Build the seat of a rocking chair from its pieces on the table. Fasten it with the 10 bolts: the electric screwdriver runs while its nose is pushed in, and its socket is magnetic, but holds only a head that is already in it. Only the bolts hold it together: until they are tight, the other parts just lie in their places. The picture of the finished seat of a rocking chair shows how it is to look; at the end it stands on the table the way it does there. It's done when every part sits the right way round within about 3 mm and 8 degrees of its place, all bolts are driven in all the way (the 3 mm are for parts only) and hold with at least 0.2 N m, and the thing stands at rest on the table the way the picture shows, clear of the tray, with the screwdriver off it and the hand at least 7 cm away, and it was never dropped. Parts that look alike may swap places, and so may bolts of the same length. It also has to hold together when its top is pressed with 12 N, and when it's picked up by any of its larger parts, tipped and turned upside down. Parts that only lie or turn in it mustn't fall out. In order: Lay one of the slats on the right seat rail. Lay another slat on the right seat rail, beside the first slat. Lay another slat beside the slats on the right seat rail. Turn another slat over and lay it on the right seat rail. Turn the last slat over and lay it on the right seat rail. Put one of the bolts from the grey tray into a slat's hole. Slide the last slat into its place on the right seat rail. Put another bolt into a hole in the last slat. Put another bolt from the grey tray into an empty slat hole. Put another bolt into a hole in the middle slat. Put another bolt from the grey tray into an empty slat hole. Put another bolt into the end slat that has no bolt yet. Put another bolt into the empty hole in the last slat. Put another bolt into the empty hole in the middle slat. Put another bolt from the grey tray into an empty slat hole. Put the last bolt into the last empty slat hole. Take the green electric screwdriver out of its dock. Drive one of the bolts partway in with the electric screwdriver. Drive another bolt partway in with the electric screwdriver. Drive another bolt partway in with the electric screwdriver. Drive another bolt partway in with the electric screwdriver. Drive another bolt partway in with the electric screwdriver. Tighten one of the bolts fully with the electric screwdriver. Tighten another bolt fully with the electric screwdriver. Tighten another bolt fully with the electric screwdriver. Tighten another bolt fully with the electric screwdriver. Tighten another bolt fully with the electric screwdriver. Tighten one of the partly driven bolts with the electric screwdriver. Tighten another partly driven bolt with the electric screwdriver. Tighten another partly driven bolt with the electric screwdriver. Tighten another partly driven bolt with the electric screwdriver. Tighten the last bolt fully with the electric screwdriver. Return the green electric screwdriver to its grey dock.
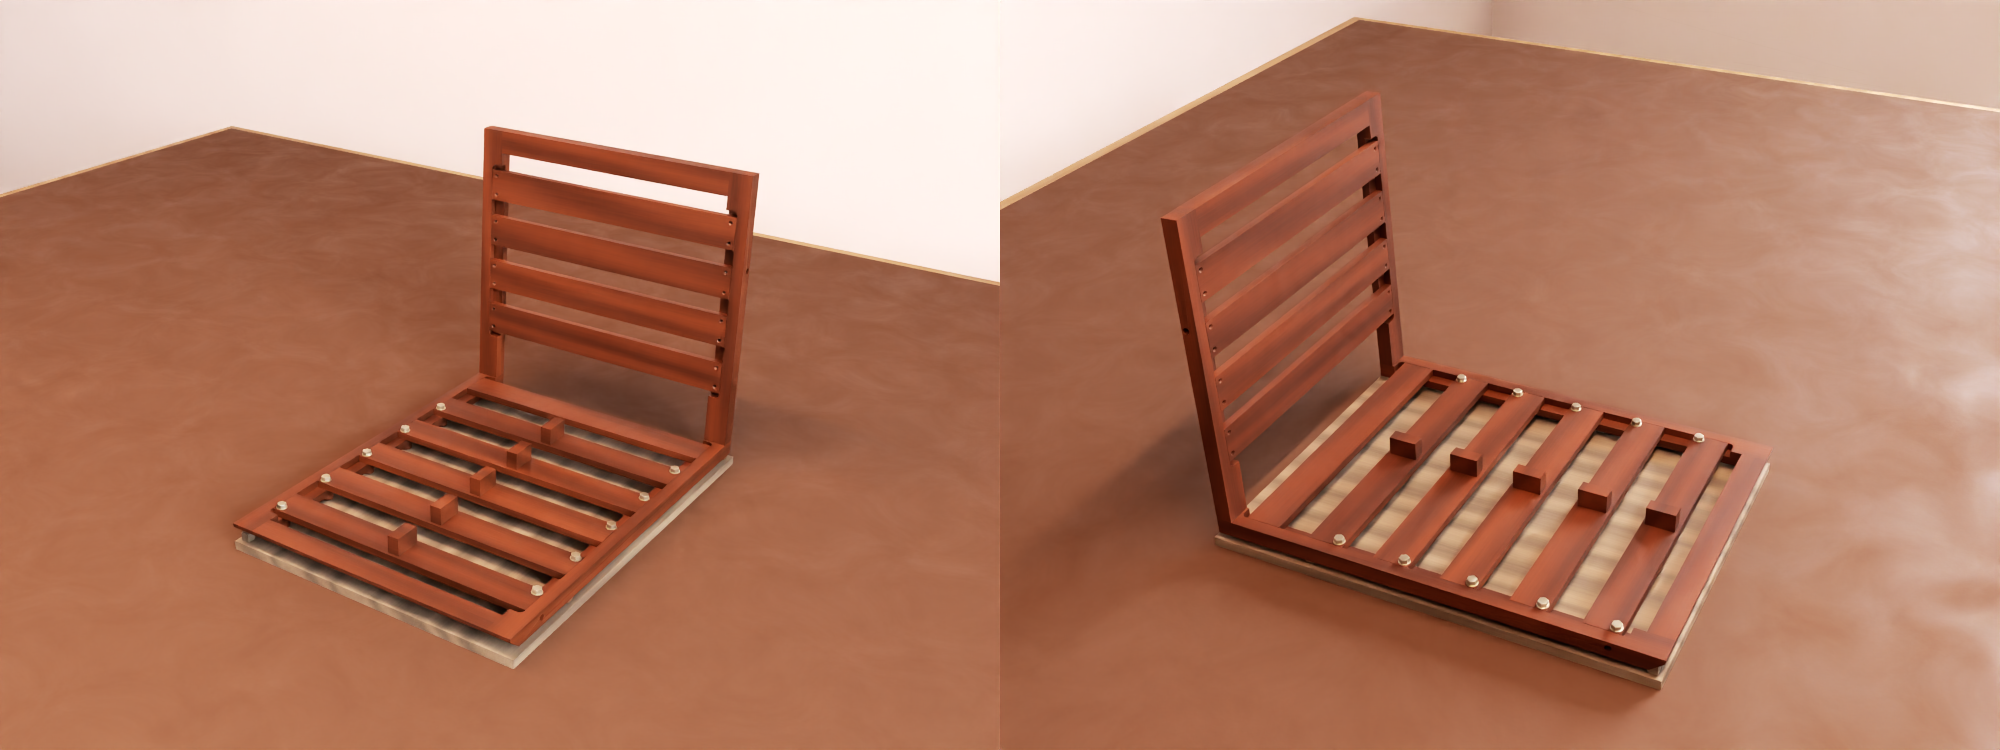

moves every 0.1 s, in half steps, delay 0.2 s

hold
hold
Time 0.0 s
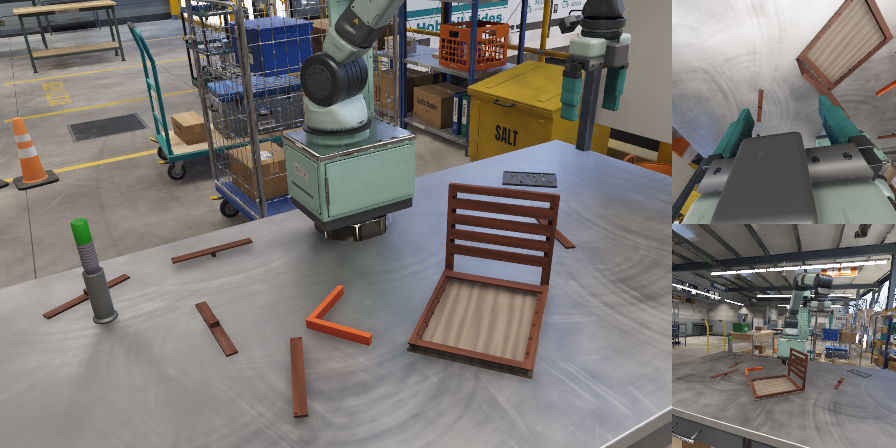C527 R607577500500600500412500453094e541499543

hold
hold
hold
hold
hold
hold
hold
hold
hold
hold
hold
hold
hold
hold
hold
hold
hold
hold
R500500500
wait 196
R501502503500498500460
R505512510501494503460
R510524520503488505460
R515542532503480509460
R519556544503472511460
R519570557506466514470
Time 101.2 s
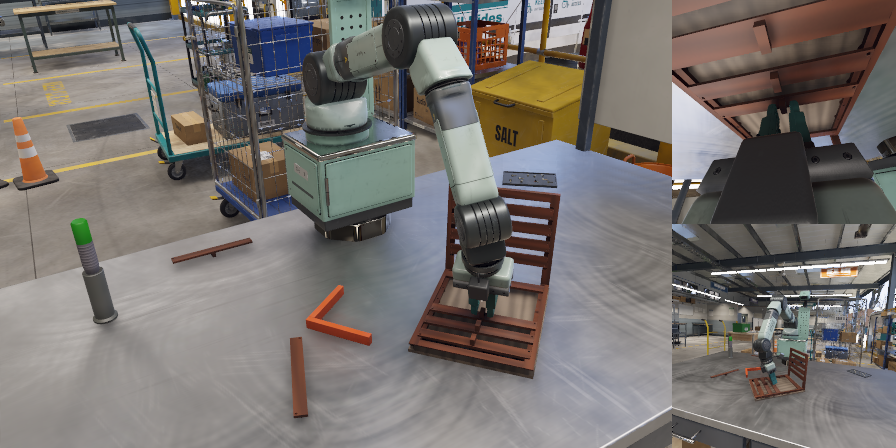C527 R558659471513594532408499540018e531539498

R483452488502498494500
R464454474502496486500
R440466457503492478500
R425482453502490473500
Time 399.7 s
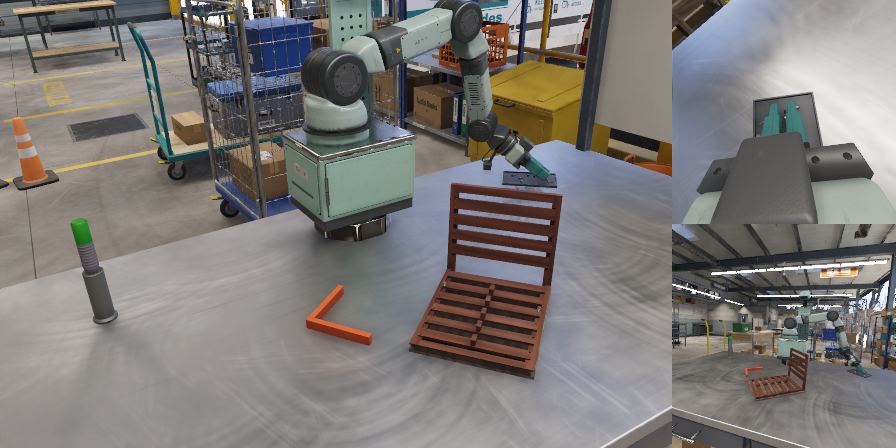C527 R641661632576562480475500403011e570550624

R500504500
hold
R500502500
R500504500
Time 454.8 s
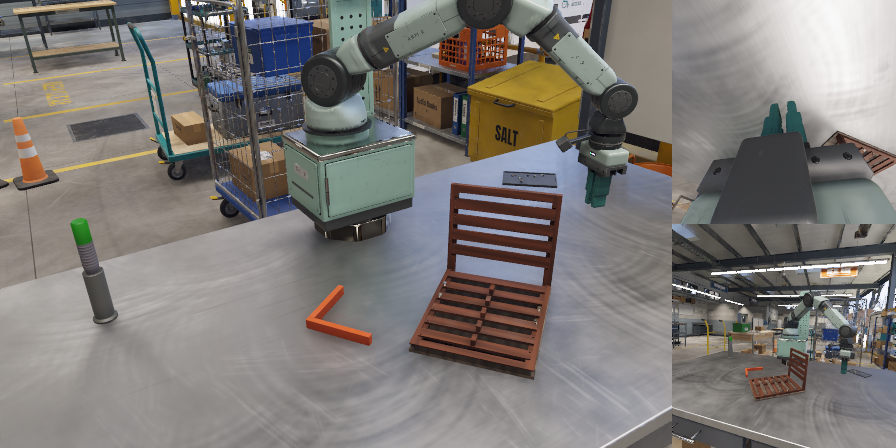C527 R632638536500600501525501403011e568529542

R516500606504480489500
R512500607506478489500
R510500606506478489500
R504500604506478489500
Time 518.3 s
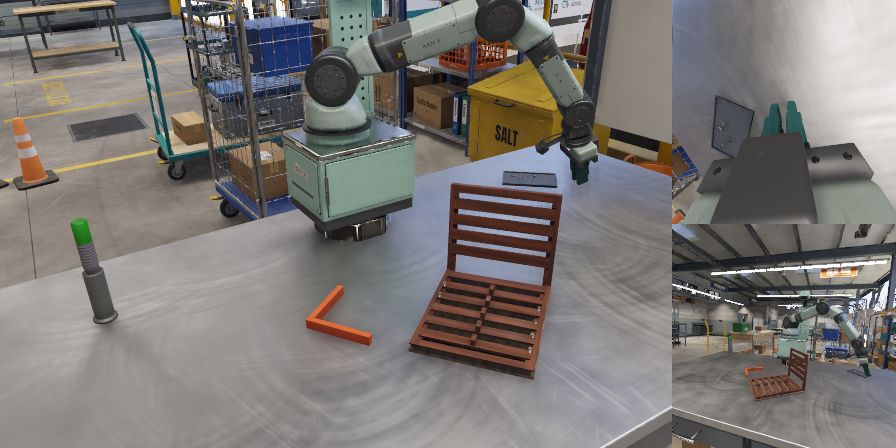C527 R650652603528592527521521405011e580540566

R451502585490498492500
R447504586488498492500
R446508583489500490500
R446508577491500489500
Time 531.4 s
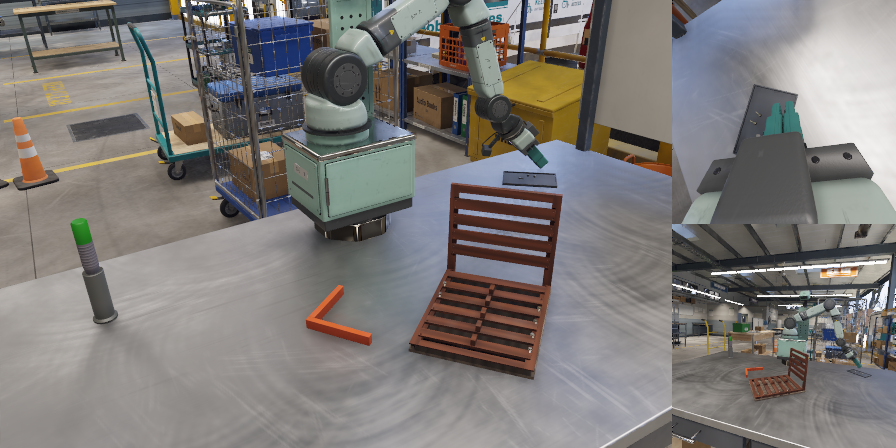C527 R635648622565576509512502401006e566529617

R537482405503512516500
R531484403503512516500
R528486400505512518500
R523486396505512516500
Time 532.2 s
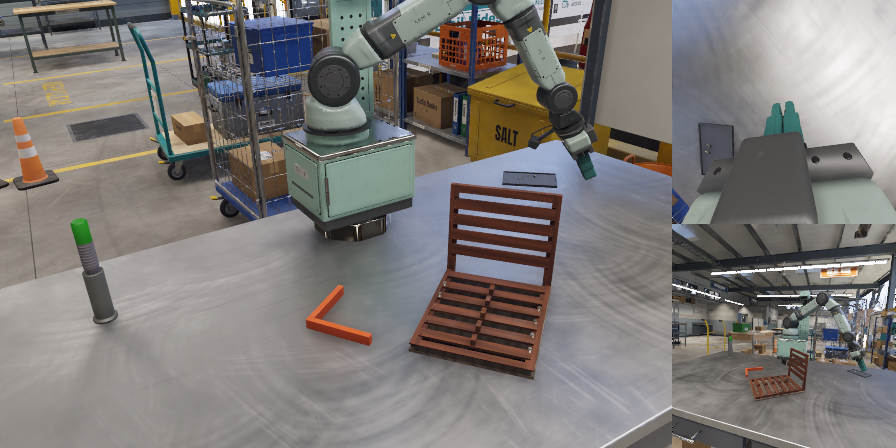C527 R649641579545589504492508401006e573524576

R499494392506512514500
R493496391506512514500
R487496397508510513500
R484494394508512513500
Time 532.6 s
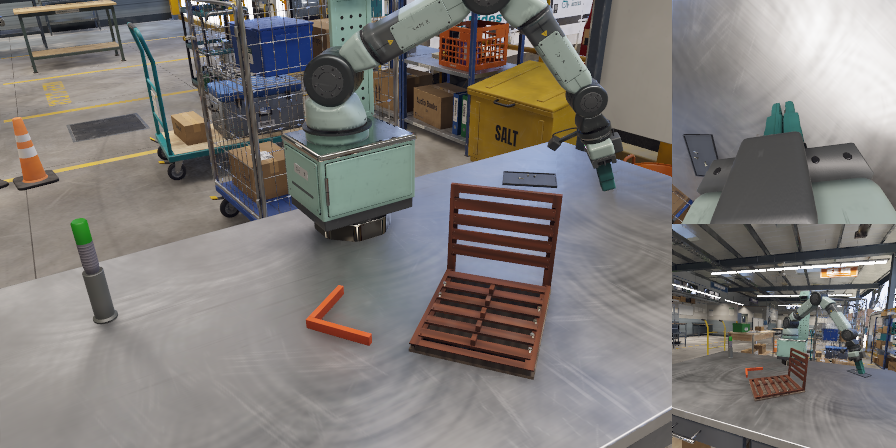C527 R650639555535594504482511402006e572526558

R478496394506512513500
R474498399506512513500
R470496398506512513500
R466496403509512511500
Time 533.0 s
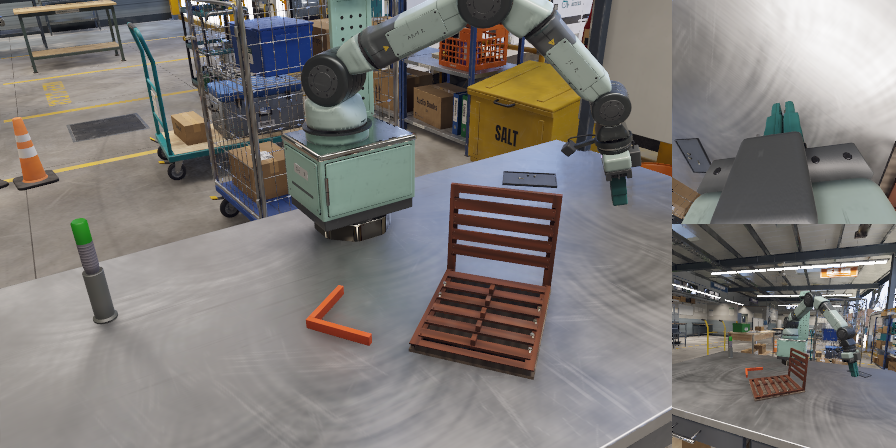C527 R645638532526596507472514405006e569529543

R462496404509512511500
R458496409506512513500
R455498412506512513500
R449498412509512511500
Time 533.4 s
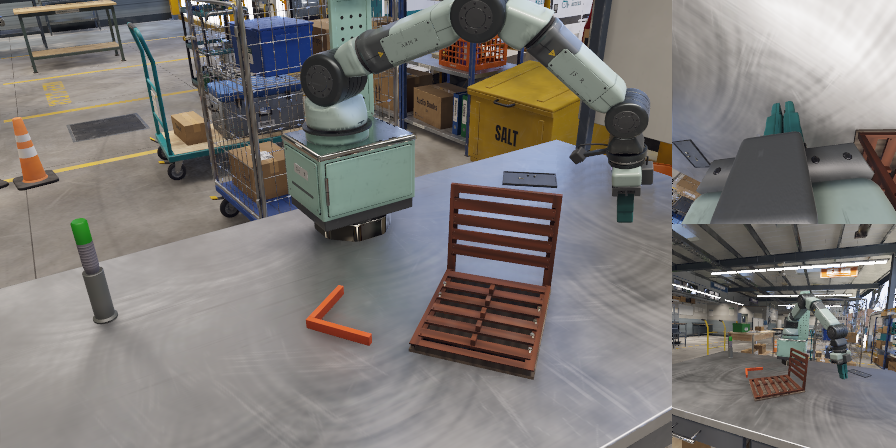C527 R638637511517598511462517409006e564534530

R444500414509512511500
R440500413506510513500
R434504418508510513500
R427506420508512513500
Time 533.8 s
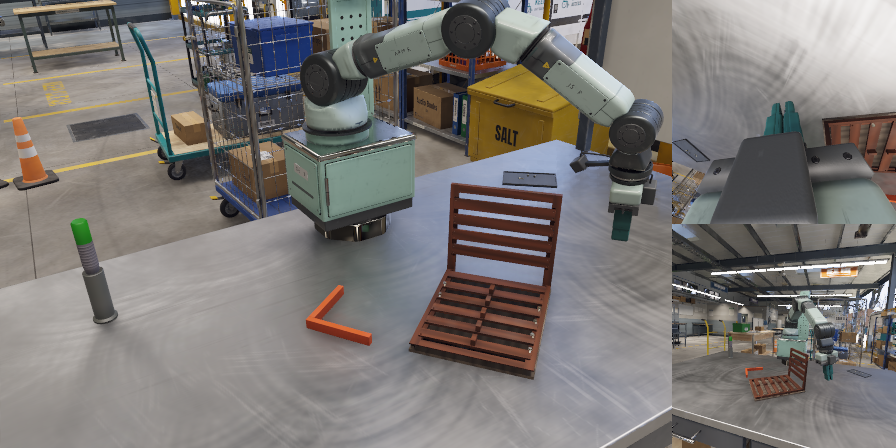C527 R626637492510598516452518414006e560539521

R426510430508510515500
R420518441506508519500
R414530460505506523500
R414544479502502526500
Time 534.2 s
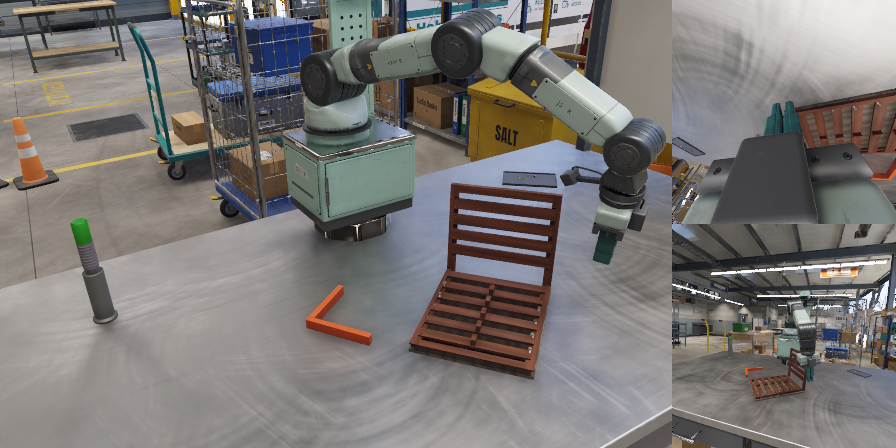C527 R610639475500598521444518419006e554546512

R436552511496496526500
R455556529494494525500
R476550528494494517500
R487542521494494511500
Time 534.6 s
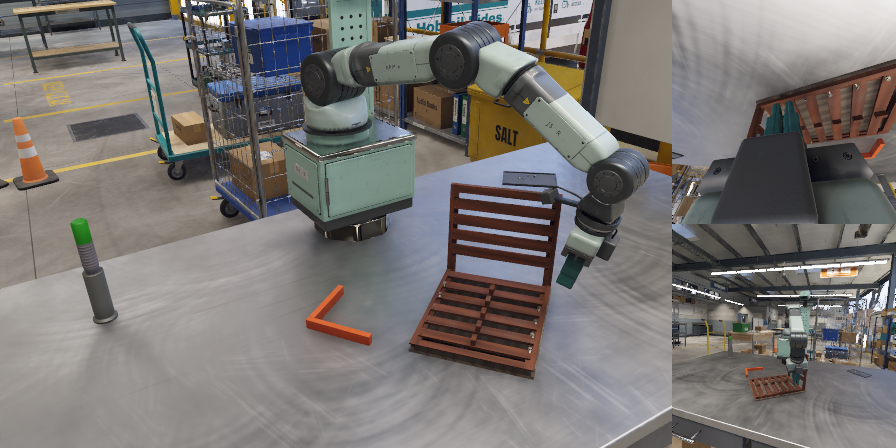C527 R594648473482596521441507419006e553550509

R496528511496496505500
R500518506
R501508503
hold
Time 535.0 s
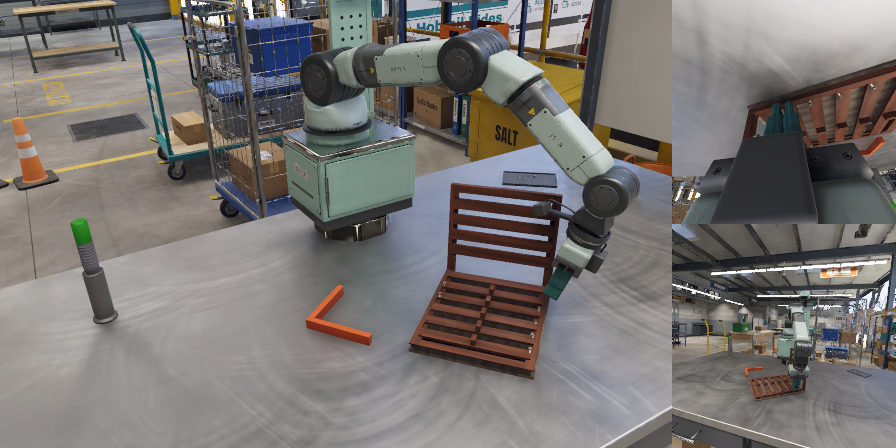C527 R591657477475595517444500417006e557553512

hold
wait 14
R497500501
R496500501
R493500502
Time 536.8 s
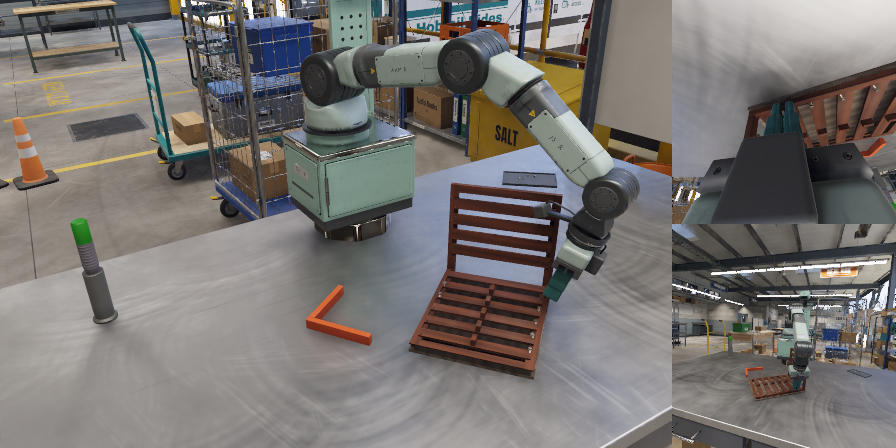C527 R591657477475595517444500417006e557554512

R492502504
R492502504
R495502503
R497504501
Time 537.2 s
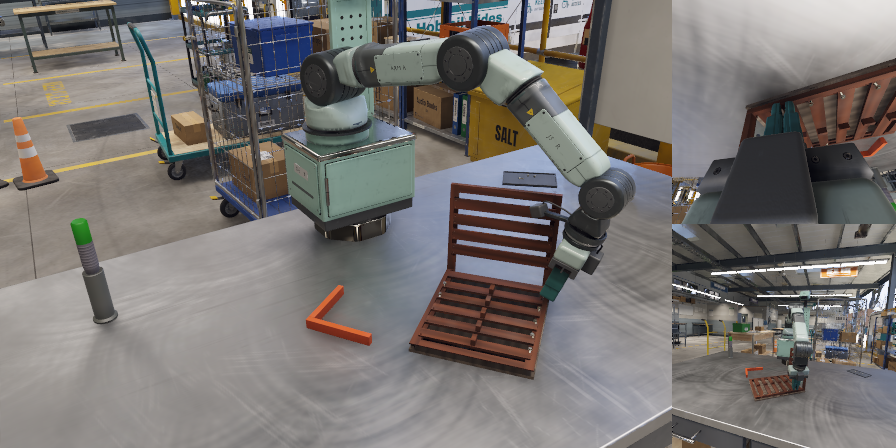C527 R590657478475595517444500417006e557552512

R499504502
R499504502
R501504503
hold
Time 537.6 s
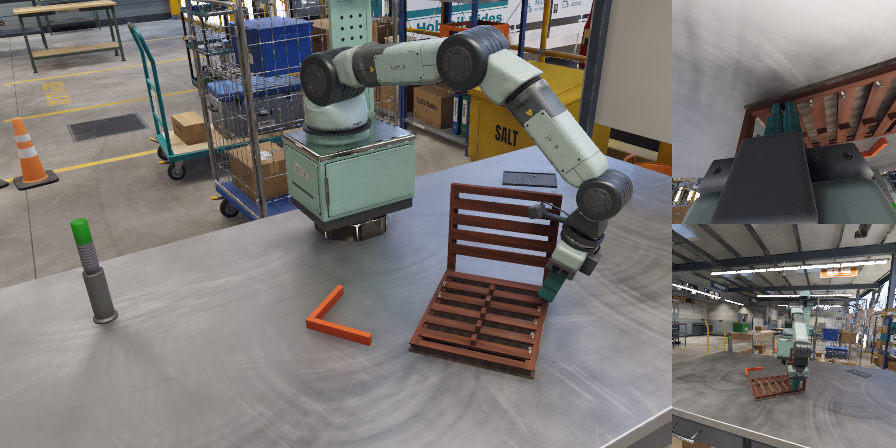C527 R589658478475595517444500417006e557552512

R500502500
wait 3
R502500501
R500502500
hold
hold
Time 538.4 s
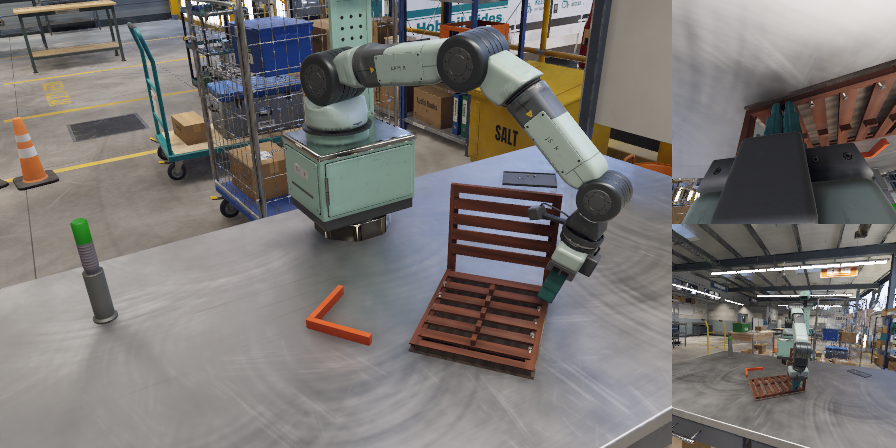C527 R590659478475595517444500417006e557553512

hold
R501500498
hold
hold
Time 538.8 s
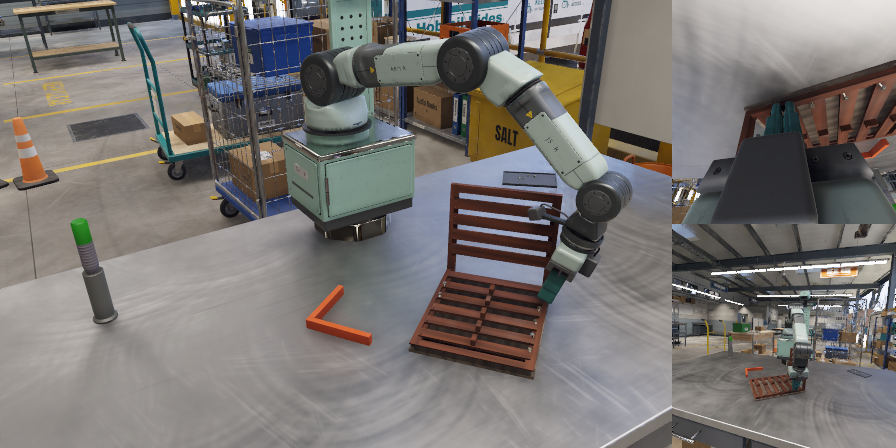C527 R589659478475595517444500417006e557553512

hold
hold
hold
R500502500
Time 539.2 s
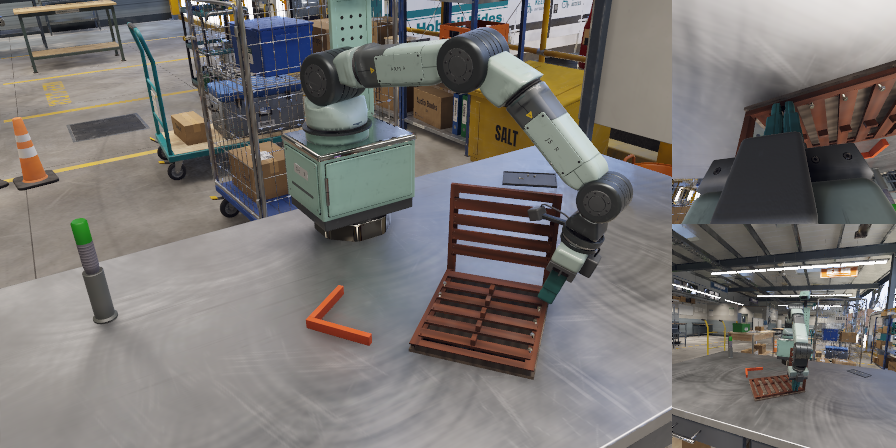C527 R590659478475595517444500417006e557553512

hold
R499502502
hold
R499500502
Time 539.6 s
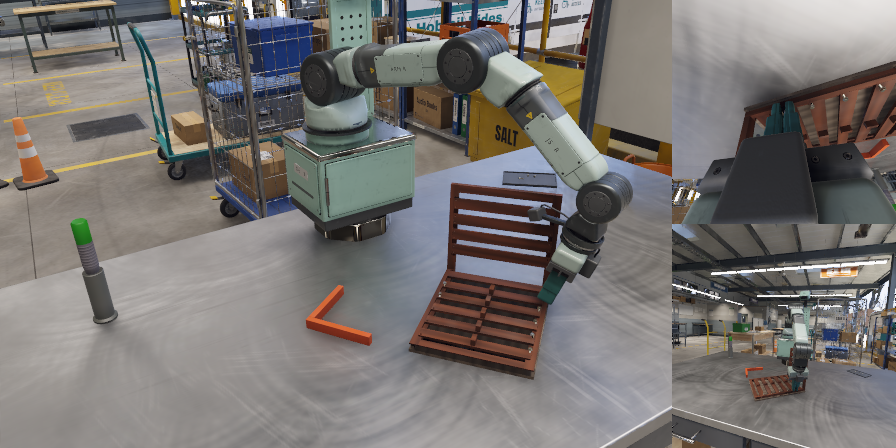C527 R590659478475595517444500417006e557553512

hold
R499500502
hold
hold
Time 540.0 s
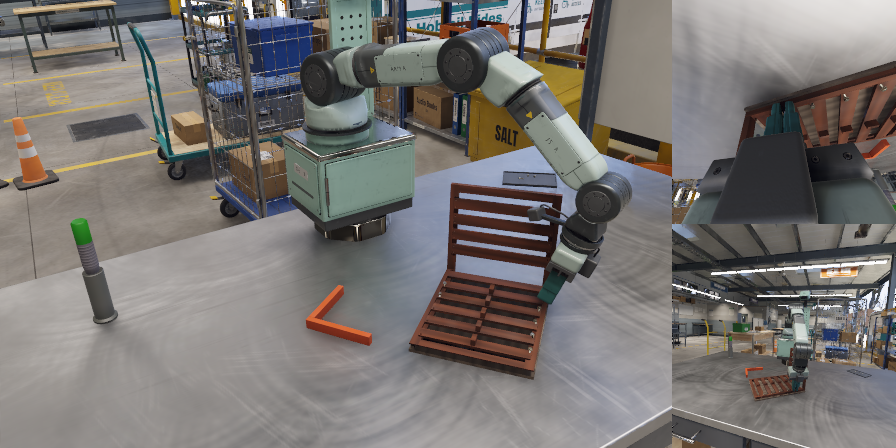C527 R590659478475595517444500417006e557553512

hold
hold
hold
hold
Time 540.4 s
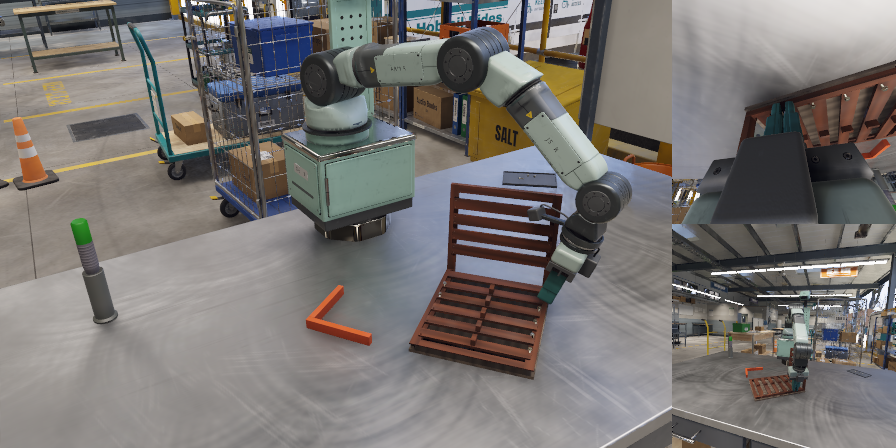C527 R590659479475595517444500417006e557553512

hold
hold
hold
hold
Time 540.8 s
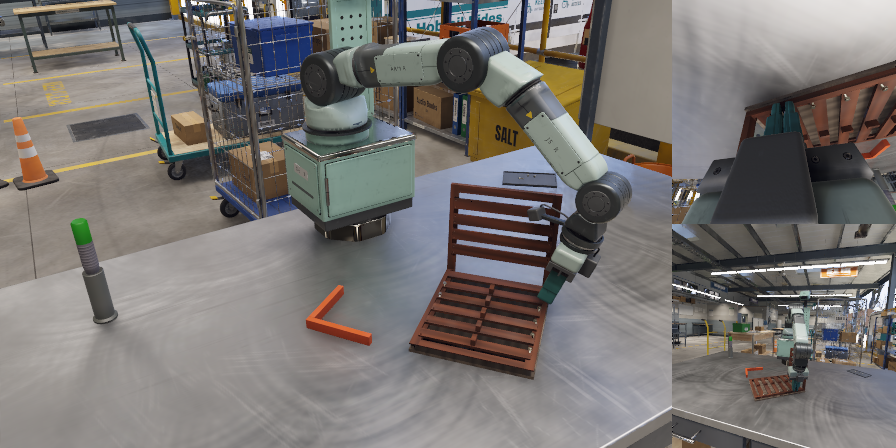C527 R590659479475595517444500417006e557553512

hold
hold
hold
hold
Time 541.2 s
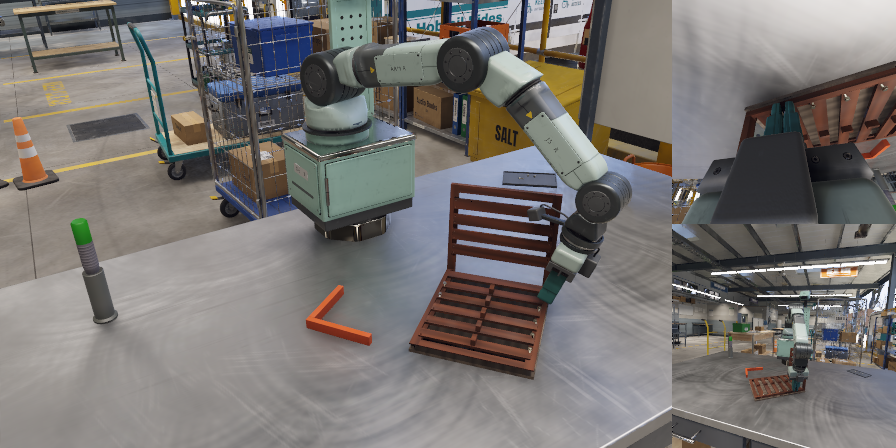C527 R590659479475595517444500417006e557553512

hold
hold
hold
hold
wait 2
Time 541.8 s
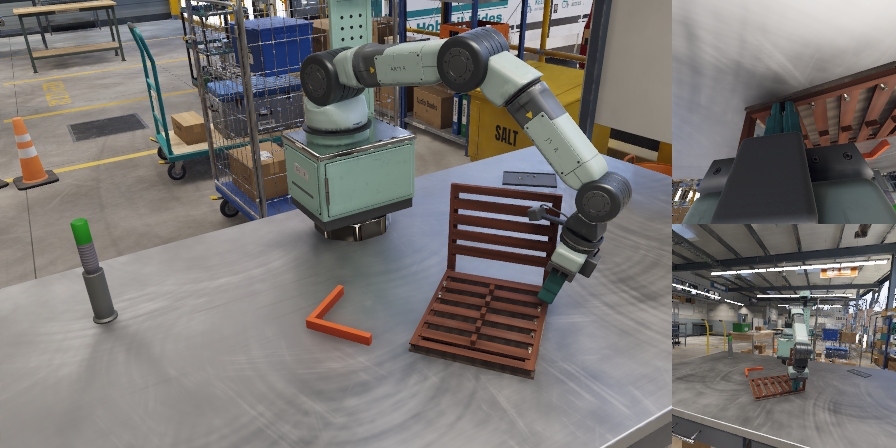C527 R590659479475595517444500417006e557553512

hold
hold
hold
hold
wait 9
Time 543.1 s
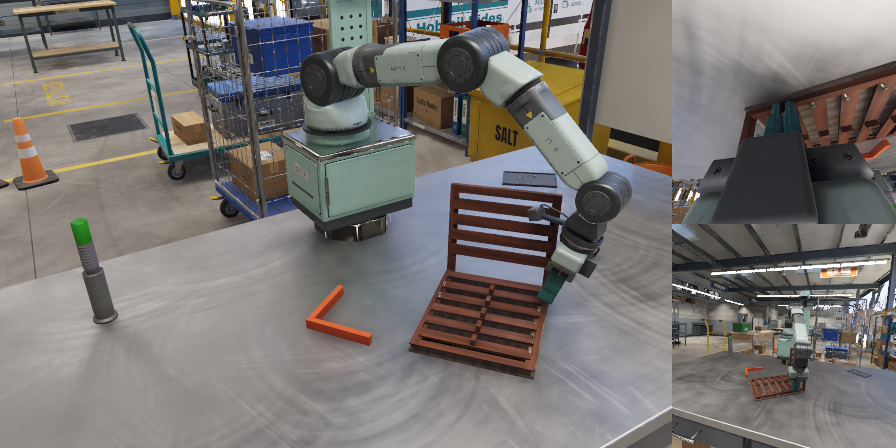C527 R590659479475595517444500417006e557553512

hold
hold
hold
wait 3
R498500499501500503500
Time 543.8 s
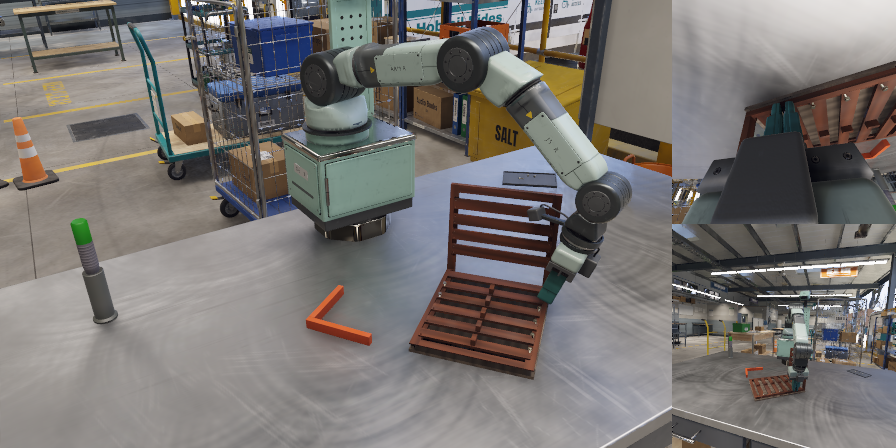C527 R590659479475595517444500417006e557553512

R498500499503500505500
R500502500504500506500
R500502500503500505500
R499502502501500503500
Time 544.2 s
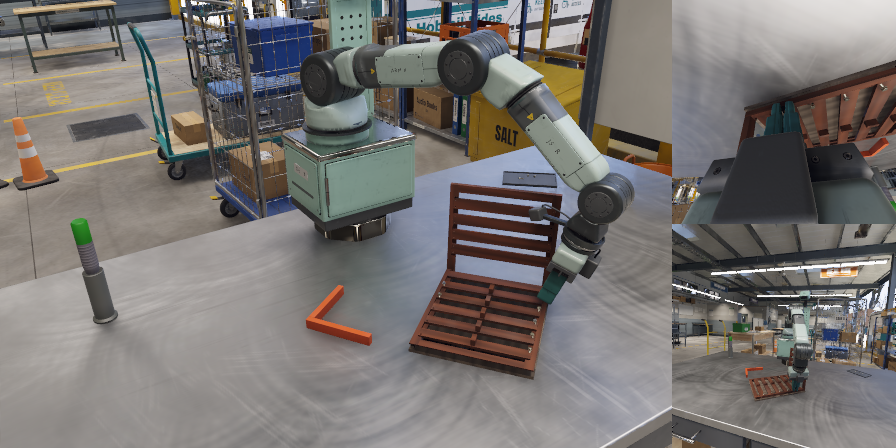C527 R589659478473594519444500417006e557554512

R500502500501500503500
hold
hold
hold
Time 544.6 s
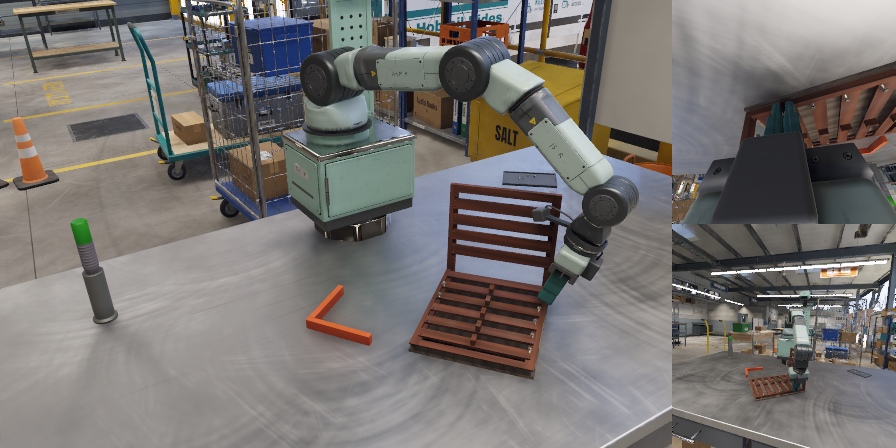C527 R590660479470593520444500417006e558557512

hold
hold
hold
hold
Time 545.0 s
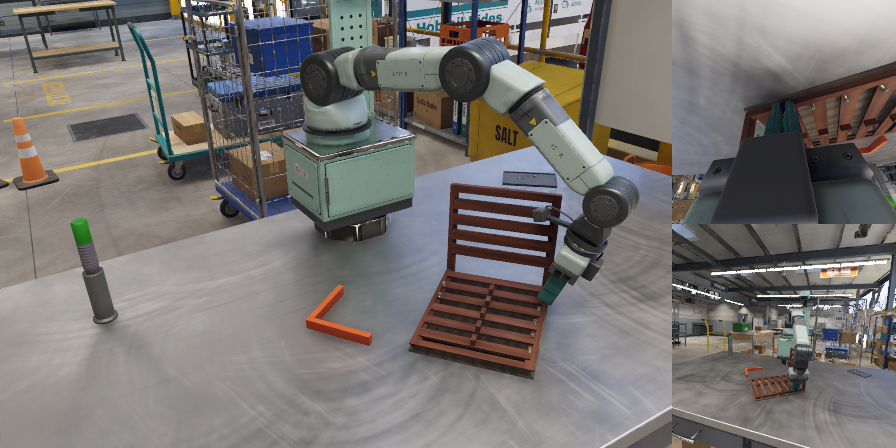C527 R590660478470593520444500417006e558557512

hold
hold
hold
hold
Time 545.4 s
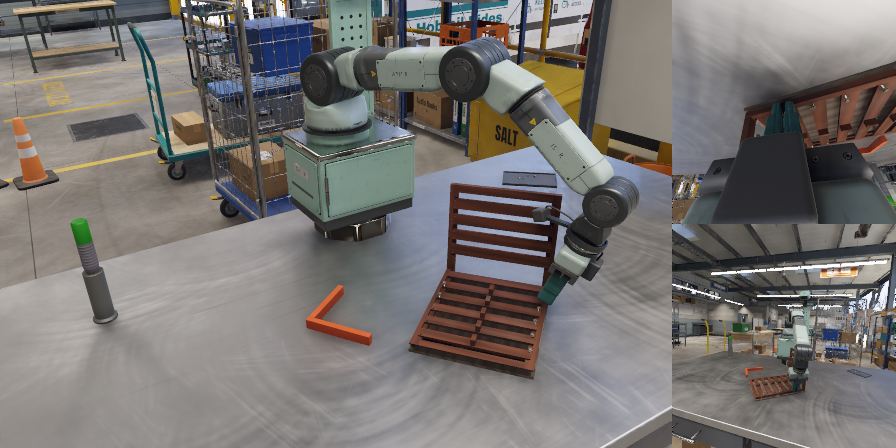C527 R590660479471593520444500417006e558557512

hold
hold
hold
hold
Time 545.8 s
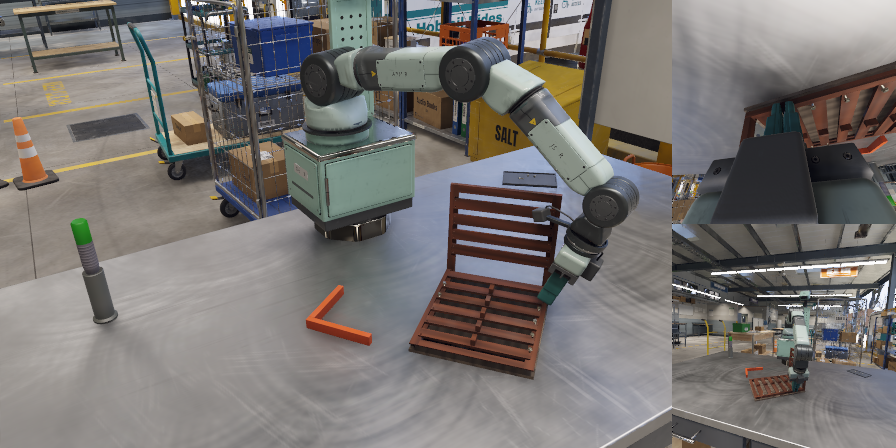C527 R590660478470593520444500417006e558557512

hold
hold
hold
hold
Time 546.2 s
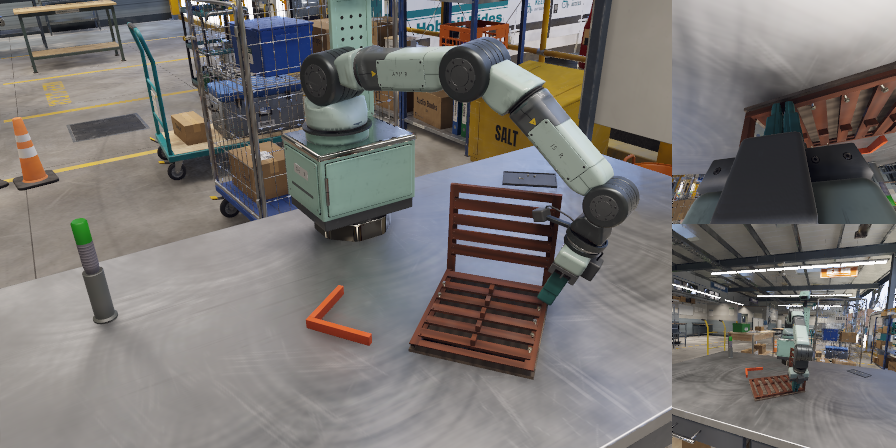C527 R590660478470593520444500417006e558557512

hold
hold
hold
hold
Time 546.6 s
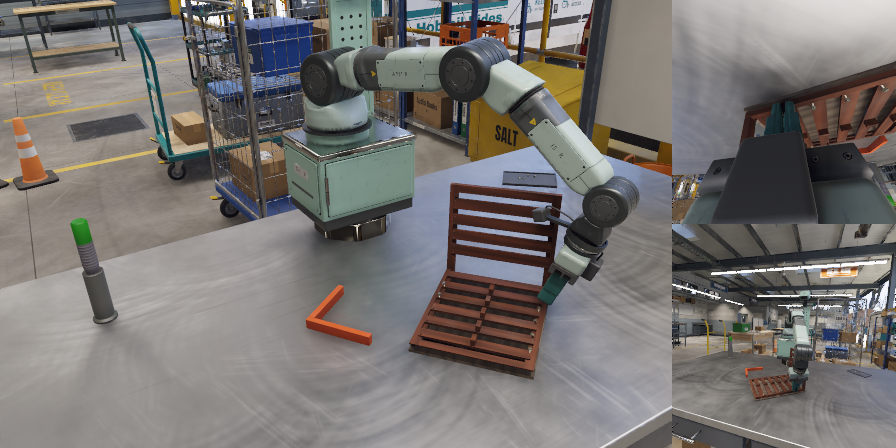C527 R590660479470593520444500417006e558557512

hold
hold
hold
hold
